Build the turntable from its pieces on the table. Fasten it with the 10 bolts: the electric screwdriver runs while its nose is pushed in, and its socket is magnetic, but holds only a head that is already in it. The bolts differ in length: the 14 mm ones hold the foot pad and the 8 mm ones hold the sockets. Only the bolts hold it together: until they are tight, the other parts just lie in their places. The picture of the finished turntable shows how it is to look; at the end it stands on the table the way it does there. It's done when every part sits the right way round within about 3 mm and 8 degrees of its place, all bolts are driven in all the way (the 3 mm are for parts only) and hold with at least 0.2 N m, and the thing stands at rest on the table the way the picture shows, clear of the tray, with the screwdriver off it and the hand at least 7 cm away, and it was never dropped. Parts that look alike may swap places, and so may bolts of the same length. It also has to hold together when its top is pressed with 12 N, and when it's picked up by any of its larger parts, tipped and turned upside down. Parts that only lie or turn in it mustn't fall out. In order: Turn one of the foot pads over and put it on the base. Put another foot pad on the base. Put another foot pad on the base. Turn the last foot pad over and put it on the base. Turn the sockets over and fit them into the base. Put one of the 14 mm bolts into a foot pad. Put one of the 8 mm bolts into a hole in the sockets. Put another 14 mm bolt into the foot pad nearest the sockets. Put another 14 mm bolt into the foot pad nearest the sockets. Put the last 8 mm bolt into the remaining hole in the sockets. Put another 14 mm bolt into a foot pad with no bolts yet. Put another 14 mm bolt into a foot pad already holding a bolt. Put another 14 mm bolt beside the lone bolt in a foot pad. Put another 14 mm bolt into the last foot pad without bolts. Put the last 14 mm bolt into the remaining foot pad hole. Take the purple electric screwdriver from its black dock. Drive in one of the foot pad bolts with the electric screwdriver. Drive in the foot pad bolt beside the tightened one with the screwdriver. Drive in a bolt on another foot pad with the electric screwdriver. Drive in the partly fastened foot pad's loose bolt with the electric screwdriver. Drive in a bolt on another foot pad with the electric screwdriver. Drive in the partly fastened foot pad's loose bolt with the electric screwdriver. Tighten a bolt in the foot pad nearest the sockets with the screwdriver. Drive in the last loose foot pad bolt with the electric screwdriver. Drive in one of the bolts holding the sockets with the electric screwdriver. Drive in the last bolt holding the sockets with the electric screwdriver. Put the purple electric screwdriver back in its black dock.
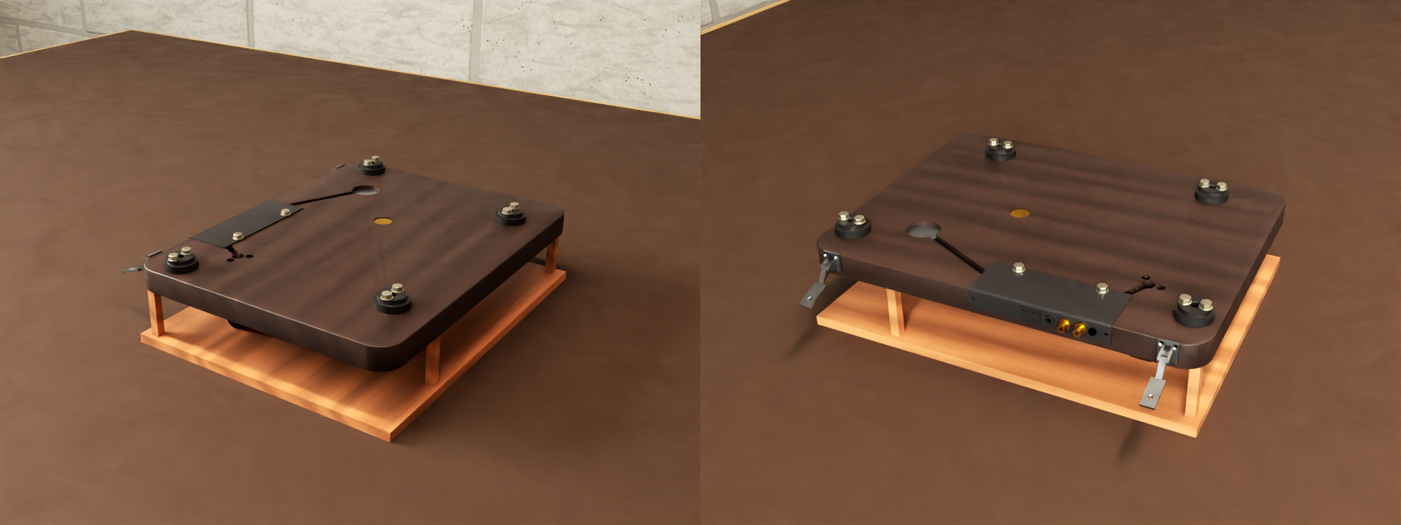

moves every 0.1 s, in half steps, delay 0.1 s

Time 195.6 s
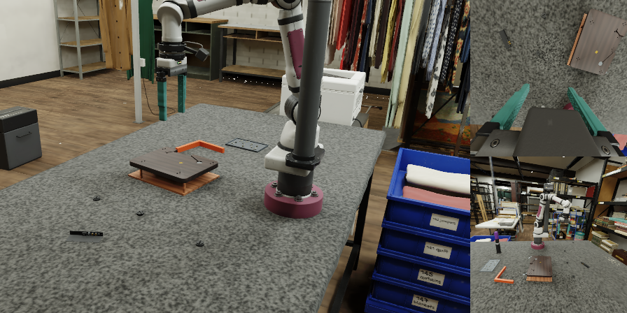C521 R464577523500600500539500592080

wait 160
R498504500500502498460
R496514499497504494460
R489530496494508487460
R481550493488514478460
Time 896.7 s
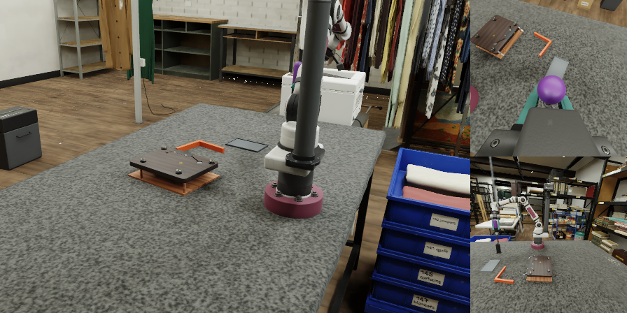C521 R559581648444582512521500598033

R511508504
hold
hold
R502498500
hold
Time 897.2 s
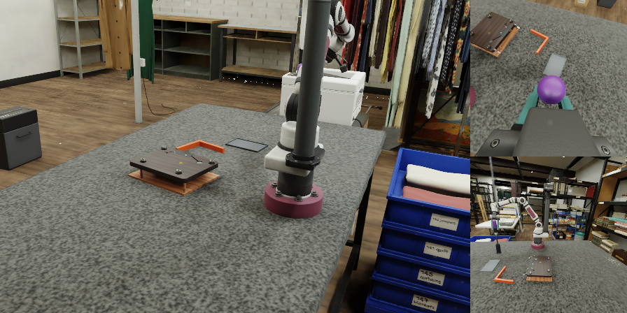C521 R561582649444582512522500598033

hold
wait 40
R500500500
R500504500
R500512500
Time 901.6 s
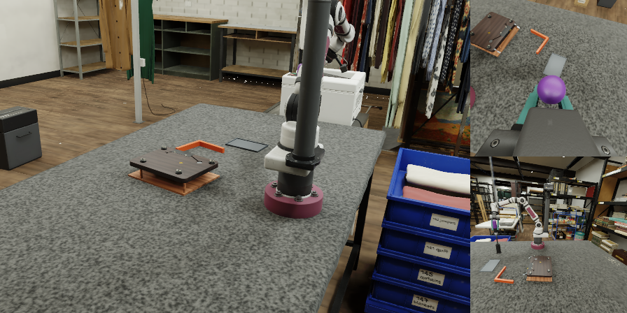C521 R561582649444582512522500598033

R500526498502500500500
R500540498
R500554500
R500562500
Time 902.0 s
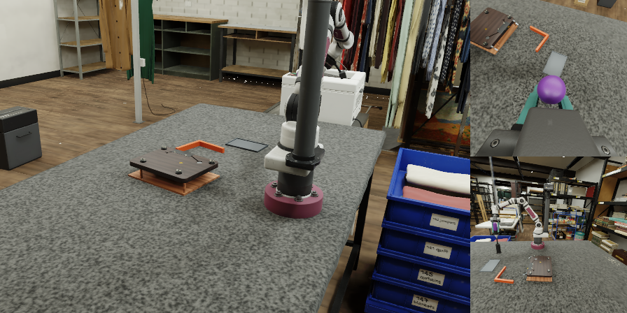C521 R561591649444582513521499598033

R500566500
R502564500
R502554500
R502542500
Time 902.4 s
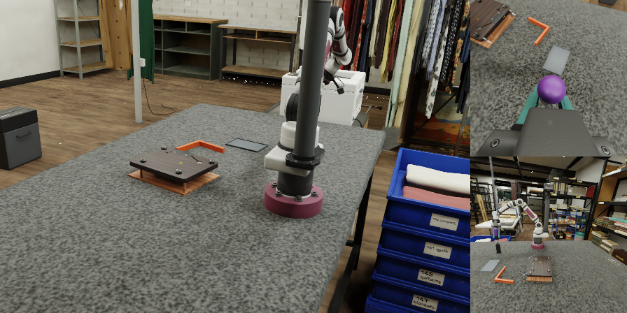C521 R561604649444582513521500598033

R500530500
R500518500
R500510500
R502504500
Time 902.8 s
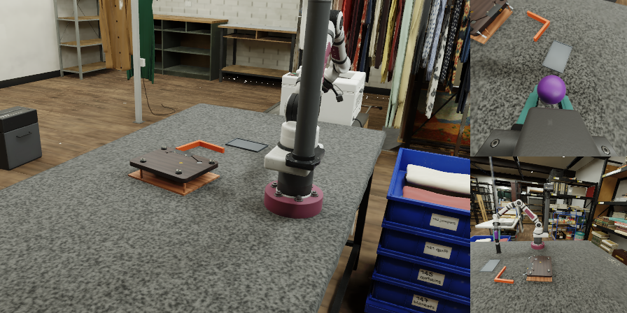C521 R561609649444582513521499598033

hold
R500500500
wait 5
R500500500500500500520
hold
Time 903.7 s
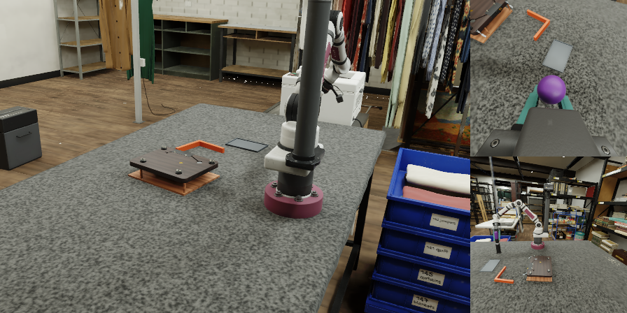C521 R561609649444582513521500598033

hold
hold
hold
hold
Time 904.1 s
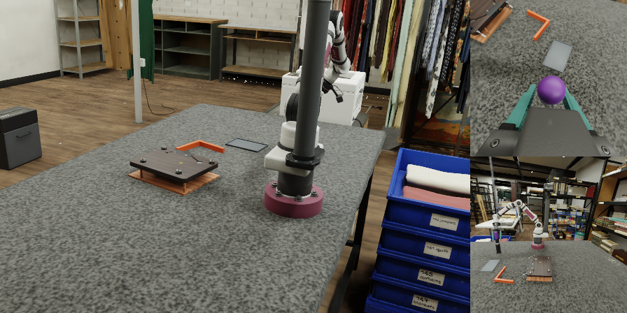C521 R561609649444582513521499598053

R502500500
R508498497
R519496495
R533490493
R543484491
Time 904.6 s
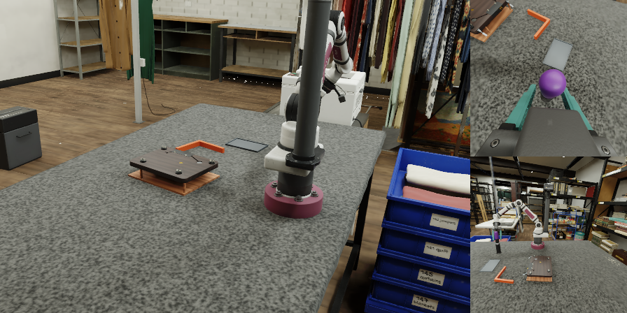C521 R565608648444582513521500598053

R551478488
R547478490
R535480492
R522486496
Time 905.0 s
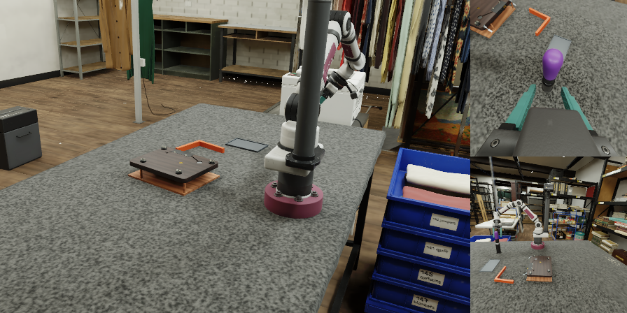C521 R574604646444582513522499598053

R510494498
hold
hold
hold
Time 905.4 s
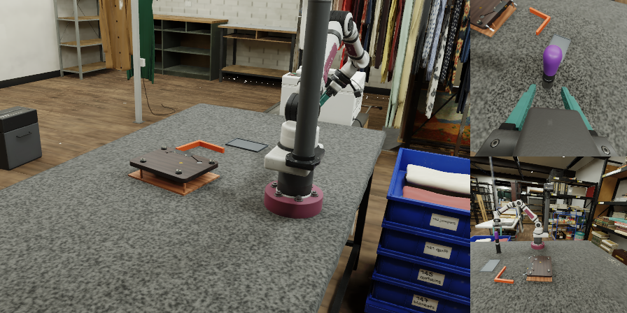C521 R575603646444582513521500598053

hold
hold
hold
hold
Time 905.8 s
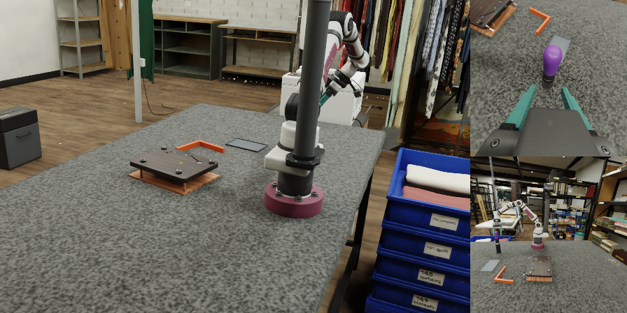C521 R575603646444582513521500598053

hold
hold
hold
hold
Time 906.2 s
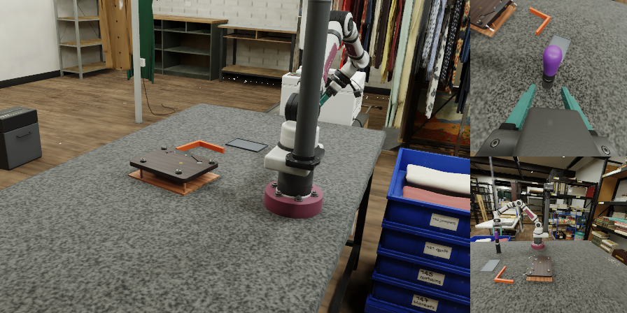C521 R575603646444582513521500598053

done
